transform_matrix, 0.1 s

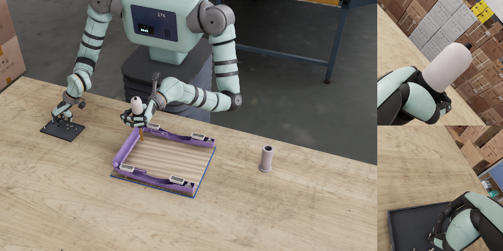R 442 -246 26, 1 8 -100, 54 -84 -7, 0, tips 15 34 90, 16 44 91, 5 38 53. L 547 96 252, 57 -82 -4, -79 -57 24, 0, tips 13 -31 102, 17 -37 103, 4 -36 101. Base. Camera 1477 688 1132, -71 -28 -64, -37 93 1
right matrix: 0.842 0.540 0.008 0.442 0.537 -0.839 0.083 -0.246 0.051 -0.066 -0.997 0.026; gripper: 0.000; thumb: 0.015 0.034 0.090; index: 0.016 0.044 0.091; middle: 0.005 0.038 0.053
left matrix: 0.221 -0.788 0.574 0.547 0.104 -0.566 -0.818 0.096 0.970 0.240 -0.044 0.252; gripper: 0.000; thumb: 0.013 -0.031 0.102; index: 0.017 -0.037 0.103; middle: 0.004 -0.036 0.101
base: 0.000 0.000 0.000

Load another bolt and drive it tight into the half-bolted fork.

right matrix: 0.747 0.665 0.005 0.442 0.663 -0.745 0.079 -0.236 0.057 -0.056 -0.997 0.029; thumb: 0.017 0.045 0.084; index: 0.018 0.033 0.084
left matrix: 0.315 -0.786 0.532 0.553 0.118 -0.524 -0.843 0.077 0.942 0.329 -0.072 0.243; thumb: 0.019 -0.049 0.095; index: 0.015 -0.016 0.090; middle: 0.004 -0.035 0.101
